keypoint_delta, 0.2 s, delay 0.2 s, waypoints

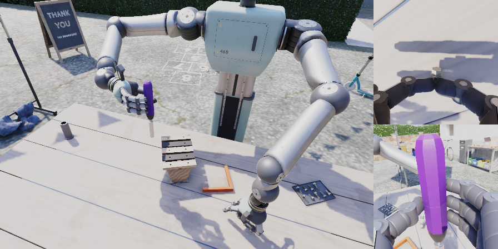R -117 386 613, 78 2 -63, -63 0 -78, 21, tips 0 -21 145, 23 18 146, 0 18 146, -23 18 146. L 237 772 409, -4 100 7, 59 8 -80, 0, tips 0 8 128, 23 -82 143, 0 -8 131, -23 -82 143. Base. Camera 807, 2 61 79, 100 -3 0

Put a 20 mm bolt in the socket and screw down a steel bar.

R500500500491499488508500510t500530485i500483494m500483494r500482493 L501500501498500498498500498t500483487i500503501m500527477r500503502 B500500500
